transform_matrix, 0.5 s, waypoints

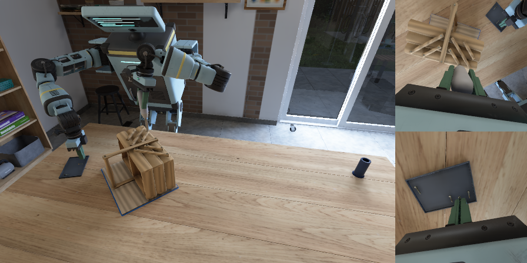R 531 -169 794, 1 0 -100, -94 -34 0, 2. L 462 161 1078, 19 -16 -97, -65 -76 0, 33. Base. Camera 1212 565 1468, -82 -18 -54, -21 98 0
right matrix: 0.342 -0.940 0.006 0.531 -0.940 -0.342 -0.004 -0.169 0.006 -0.004 -1.000 0.794; gripper: 0.002
left matrix: 0.738 -0.648 0.190 0.462 -0.629 -0.762 -0.156 0.161 0.246 -0.004 -0.969 1.078; gripper: 0.033
base: 0.000 0.000 0.000

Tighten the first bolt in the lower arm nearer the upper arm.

right matrix: 0.333 -0.943 0.005 0.532 -0.943 -0.333 -0.003 -0.170 0.005 -0.004 -1.000 0.793; gripper: 0.004
left matrix: 0.734 -0.651 0.196 0.463 -0.629 -0.759 -0.168 0.159 0.258 0.000 -0.966 1.069; gripper: 0.000
